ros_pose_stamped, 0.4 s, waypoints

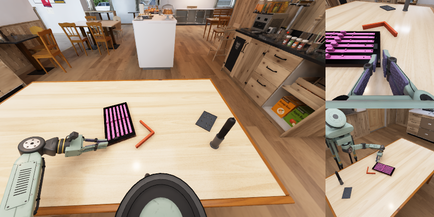R 523 301 40, 32 -80 -50, -93 -36 0, 15. Base. Head -2 45. Camera 237 -3 575, 71 -2 -71, -4 -100 0
pose: {position: {x: 0.5231, y: 0.3007, z: 0.0404}, orientation: {x: 0.715, y: -0.489, z: 0.413, w: 0.280}}
gripper: {position: 0.0146}
base: {forward: 0.0000, left: 0.0000, turn_left: 0.000}
head: {pan: -0.035, tilt: 0.787}

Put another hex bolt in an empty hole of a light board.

pose: {position: {x: 0.5231, y: 0.3027, z: 0.0384}, orientation: {x: 0.670, y: -0.457, z: 0.484, w: 0.330}}
base: {forward: 0.0001, left: -0.0003, turn_left: 0.000}
head: {pan: -0.039, tilt: 0.787}
